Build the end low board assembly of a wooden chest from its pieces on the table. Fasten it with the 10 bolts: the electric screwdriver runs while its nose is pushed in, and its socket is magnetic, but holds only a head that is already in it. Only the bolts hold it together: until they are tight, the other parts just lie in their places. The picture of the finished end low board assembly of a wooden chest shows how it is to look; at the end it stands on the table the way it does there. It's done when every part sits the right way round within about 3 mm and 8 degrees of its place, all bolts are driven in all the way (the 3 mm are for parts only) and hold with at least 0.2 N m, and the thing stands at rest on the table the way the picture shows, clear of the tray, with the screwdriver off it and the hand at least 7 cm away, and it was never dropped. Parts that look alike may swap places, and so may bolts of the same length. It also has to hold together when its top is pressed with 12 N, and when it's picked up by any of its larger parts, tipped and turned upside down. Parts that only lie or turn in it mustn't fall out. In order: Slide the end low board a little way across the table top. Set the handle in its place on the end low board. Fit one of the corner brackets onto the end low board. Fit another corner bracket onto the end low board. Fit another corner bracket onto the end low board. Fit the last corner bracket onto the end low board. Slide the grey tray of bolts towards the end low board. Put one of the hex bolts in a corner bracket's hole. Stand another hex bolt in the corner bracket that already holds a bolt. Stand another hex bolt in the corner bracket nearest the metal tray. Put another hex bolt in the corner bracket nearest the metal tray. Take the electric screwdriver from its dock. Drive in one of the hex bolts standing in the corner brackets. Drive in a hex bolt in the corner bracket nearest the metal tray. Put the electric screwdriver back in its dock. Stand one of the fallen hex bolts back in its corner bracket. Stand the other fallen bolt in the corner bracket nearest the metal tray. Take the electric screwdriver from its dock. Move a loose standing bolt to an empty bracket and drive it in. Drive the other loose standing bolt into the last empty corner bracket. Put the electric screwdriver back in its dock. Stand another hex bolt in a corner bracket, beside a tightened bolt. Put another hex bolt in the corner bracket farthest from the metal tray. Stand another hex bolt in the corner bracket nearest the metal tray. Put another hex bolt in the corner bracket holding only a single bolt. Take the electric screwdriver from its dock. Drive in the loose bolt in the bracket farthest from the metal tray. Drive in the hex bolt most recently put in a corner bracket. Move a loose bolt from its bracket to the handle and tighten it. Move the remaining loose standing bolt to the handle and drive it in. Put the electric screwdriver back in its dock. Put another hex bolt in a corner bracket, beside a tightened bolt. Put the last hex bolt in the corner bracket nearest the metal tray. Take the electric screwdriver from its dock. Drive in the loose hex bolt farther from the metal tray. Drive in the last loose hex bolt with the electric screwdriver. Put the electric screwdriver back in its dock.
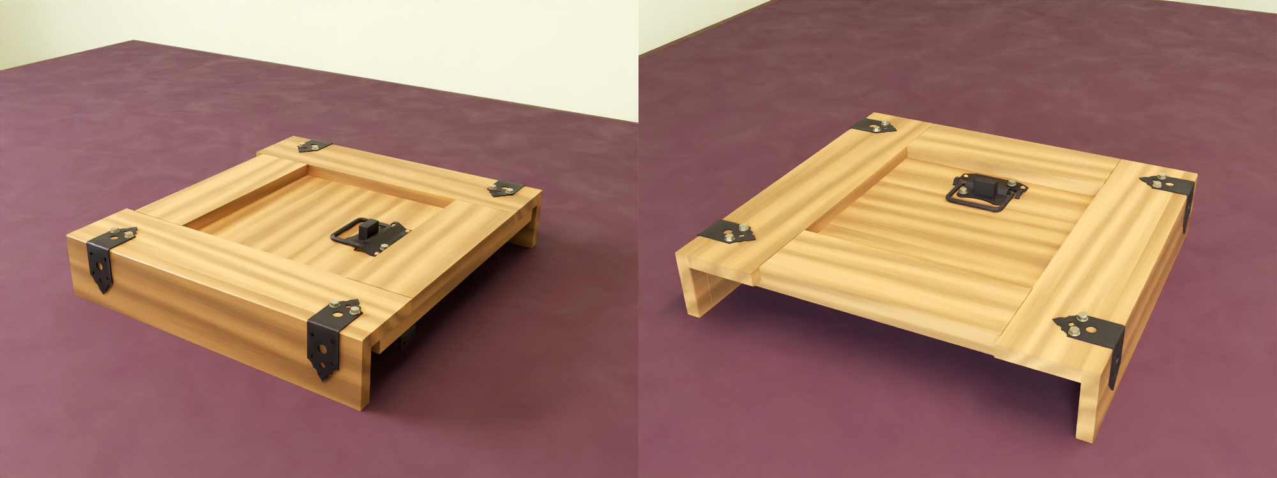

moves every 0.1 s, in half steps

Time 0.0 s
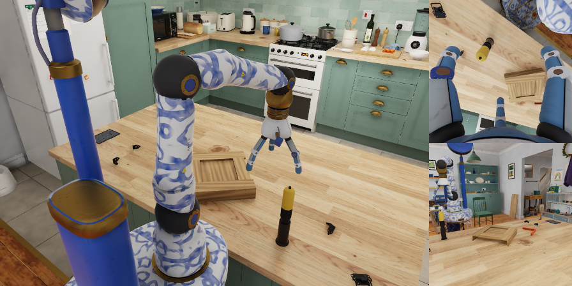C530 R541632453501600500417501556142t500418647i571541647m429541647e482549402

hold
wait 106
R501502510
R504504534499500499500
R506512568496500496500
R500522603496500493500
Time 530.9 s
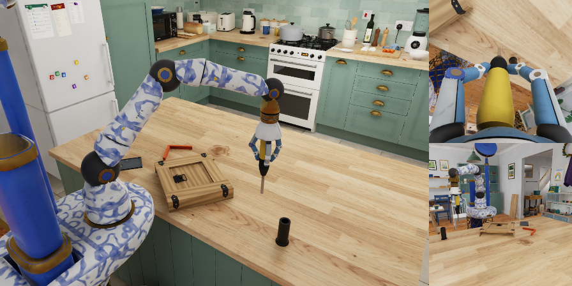C530 R547650481499600499584500445029t500472646i518510646m484510646e465571476

R448500586m532476471
R447502587500496503500e462490535
R446504586500488503500
R446506588501482501500
R447508587500480500500
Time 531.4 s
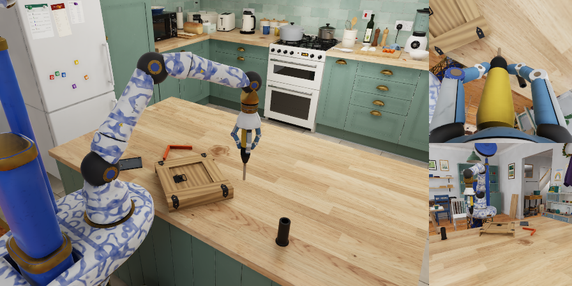C530 R533652504499600499588500453029t500472646i518510645m484510646e454568484

R447510587500480500500
R447510587501480501500
R447510584501480501500
R449512583501480501500
R448514586500480500500
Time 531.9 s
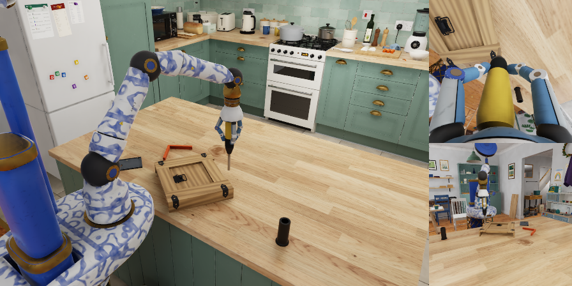C530 R519656528499600498596501471029t500472646i518510645m484510646e448568491

R448512586500480500500
R448512586501480501500
R447512587501480501500
R447512587503480500500
R447512587501482499500m532475471
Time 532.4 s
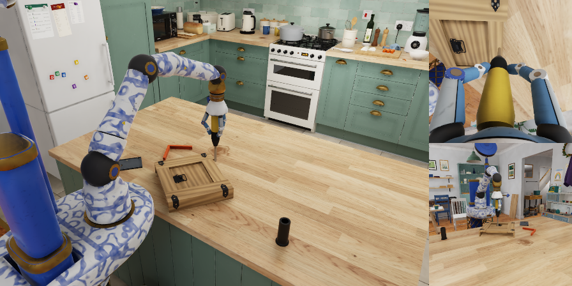C530 R505660552499600498599501489029t500472646i518510645m484510646e443573500

R448510586500482500500
R453510582501482501500
R456510573501482501500
R462508557503486500500
R473506539501490499500
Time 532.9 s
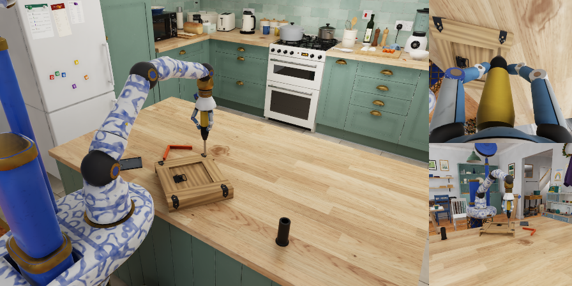C530 R494663572499600498600501504029t500472646i517510645m484510646e441582509

R488500519
hold
R501496499501500501500i468478473
Rm531475471
hold
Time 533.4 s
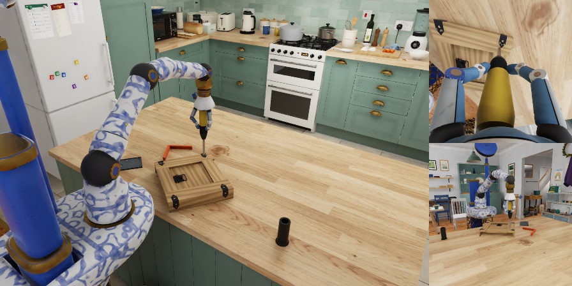C530 R493664573499600498600501505029t500472646i517510645m484510646e441583510

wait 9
R499496501
R495500507
R491504514
R491504517
R492504515i468477473
